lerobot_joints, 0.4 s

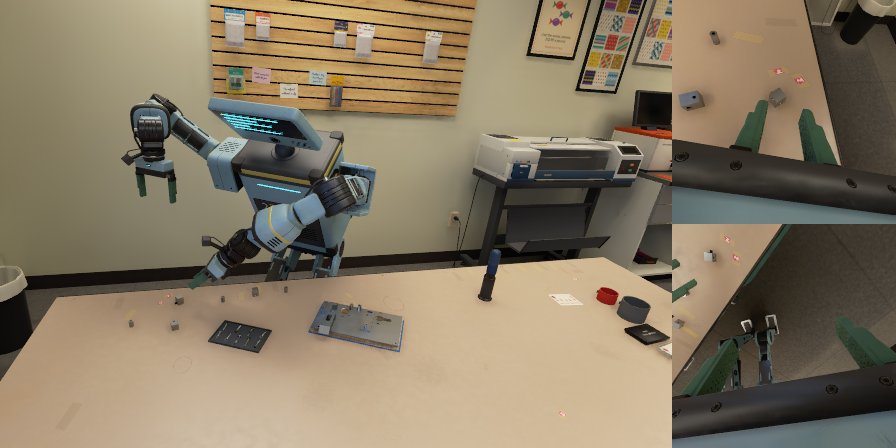R joints 11 128 36 116 126 -83 43, 415 -311 292, 0 0 -100, 0 -100 0, 110. L joints 137 10 -128 103 41 -12 68, 508 -104 80, 26 -70 -66, -94 -34 -1, 36. Torso joints 350. Base. Camera 1358 619 731, -88 -29 -38, -34 94 7
{"right_j1.pos": 10.6, "right_j2.pos": 128.3, "right_j3.pos": 36.2, "right_j4.pos": 116.2, "right_j5.pos": 126.3, "right_j6.pos": -83.0, "right_j7.pos": 42.8, "right_grip.pos": 100, "left_j1.pos": 137.1, "left_j2.pos": 10.2, "left_j3.pos": -127.5, "left_j4.pos": 102.6, "left_j5.pos": 40.9, "left_j6.pos": -12.1, "left_j7.pos": 67.8, "left_grip.pos": 33, "t1.pos": 350.1, "forward.pos": 0.0, "left.pos": 0.0, "turn_left.pos": 0.0}

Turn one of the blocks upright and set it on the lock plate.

{"right_j1.pos": 10.1, "right_j2.pos": 128.3, "right_j3.pos": 36.0, "right_j4.pos": 116.4, "right_j5.pos": 126.0, "right_j6.pos": -82.6, "right_j7.pos": 42.9, "right_grip.pos": 100, "left_j1.pos": 138.9, "left_j2.pos": -1.7, "left_j3.pos": -142.4, "left_j4.pos": 79.8, "left_j5.pos": 32.0, "left_j6.pos": 29.2, "left_j7.pos": 68.5, "left_grip.pos": 33, "t1.pos": 352.8, "forward.pos": -0.1, "left.pos": 0.2, "turn_left.pos": 0.0}
